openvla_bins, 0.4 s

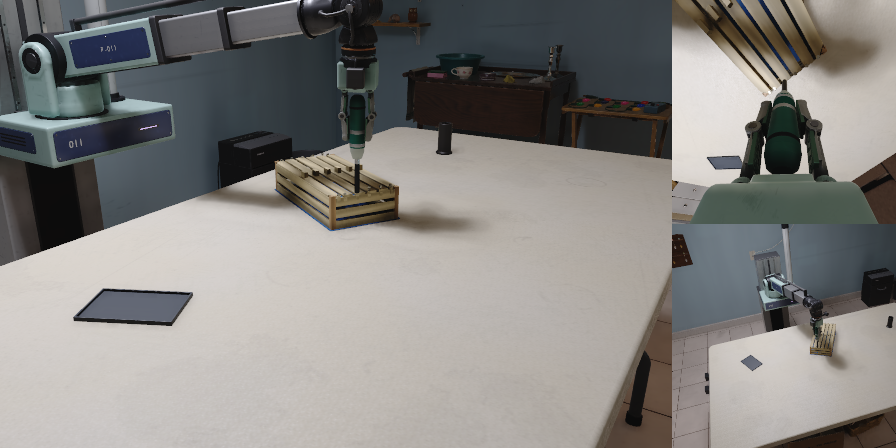R 41 -177 1213, 0 92 38, 99 6 -15, 30. Base. Camera 449, -1 -94 -35

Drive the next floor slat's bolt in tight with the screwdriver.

128 128 128 128 128 128 1 128 128 128
